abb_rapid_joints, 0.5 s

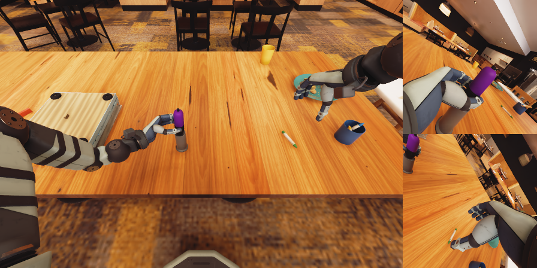R joints 158 55 53 110 67 -19 -50, 471 -271 261, 0 -1 -100, 96 26 -1, 70, tips 13 -2 104, 18 80 105, 3 80 105, -11 81 102. L joints 112 29 8 105 -69 12 3, 532 75 126, 3 -100 -5, -100 -3 -2, 30, tips 13 -17 105, 18 -60 105, 4 -60 105, -10 -60 102. Torso joints 589. Base. Head 0 50. Camera 131 0 558, 64 0 -77, 0 -100 0
T_ROB_R: MoveAbsJ [157.9,55.3,52.7,109.8,67.3,-18.7,-50.0], vmax, fine, tool0;
T_ROB_R: g_MoveTo 69.6;
T_ROB_R: Set_thumb [13.0,-1.9,104.4];
T_ROB_R: Set_index [17.9,80.4,105.2];
T_ROB_R: Set_middle [3.0,80.1,105.0];
T_ROB_R: Set_ring [-10.7,81.1,102.0];
T_ROB_L: MoveAbsJ [112.3,28.9,7.8,104.5,-68.9,12.3,3.4], vmax, fine, tool0;
T_ROB_L: g_MoveTo 30.2;
T_ROB_L: Set_thumb [13.1,-17.3,104.5];
T_ROB_L: Set_index [17.6,-60.2,105.3];
T_ROB_L: Set_middle [3.8,-60.0,104.8];
T_ROB_L: Set_ring [-9.9,-60.0,101.9];
Set_torso [589.1];
Set_base [0.0,0.0,0.0];
Set_head [0.0,49.9];

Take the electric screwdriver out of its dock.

T_ROB_R: g_MoveTo 69.9;
T_ROB_R: Set_thumb [12.8,-1.4,104.3];
T_ROB_R: Set_index [17.9,80.5,105.1];
T_ROB_R: Set_middle [3.4,80.0,105.7];
T_ROB_R: Set_ring [-10.4,80.3,102.3];
T_ROB_L: MoveAbsJ [112.2,28.8,7.8,104.4,-68.9,12.2,3.4], vmax, fine, tool0;
T_ROB_L: g_MoveTo 56.8;
T_ROB_L: Set_thumb [13.0,-3.8,104.6];
T_ROB_L: Set_index [17.6,-74.2,105.4];
T_ROB_L: Set_middle [3.8,-75.1,104.9];
T_ROB_L: Set_ring [-9.9,-75.4,101.9];
